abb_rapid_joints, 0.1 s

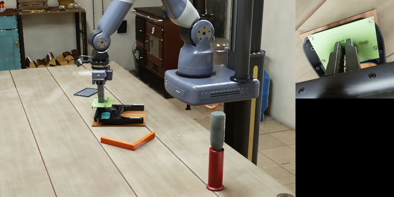R joints -2 44 101 0 36 -156, 460 11 75, 0 0 -100, -38 -92 0, 6. Torso joints 510. Base. Camera 882 1631 604, -34 -89 -30, -94 35 -1
MoveAbsJ [-1.7,43.6,100.8,-0.5,35.8,-155.5], vmax, fine, tool0;
g_MoveTo 6.1;
Set_torso [510.0];
Set_base [0.0,0.0,0.0];

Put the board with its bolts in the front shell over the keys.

MoveAbsJ [-4.3,43.5,103.6,0.5,33.2,-154.7], vmax, fine, tool0;
g_MoveTo 5.4;
Set_base [-0.1,0.0,0.0];
